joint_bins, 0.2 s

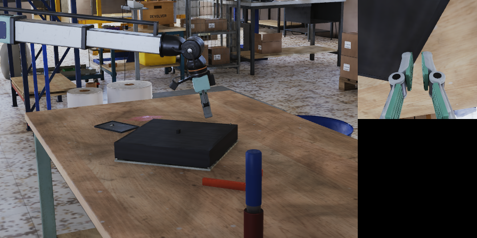R joints 37 84 241 241 4 -73 -18, 844 -579 100, 20 -6 -98, 34 94 1, 11. Torso joints 685. Base. Camera -26 -2357 583, 38 89 -25, 92 -40 -2

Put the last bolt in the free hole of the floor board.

125 127 113 113 127 124 122 21 128 128 128 128
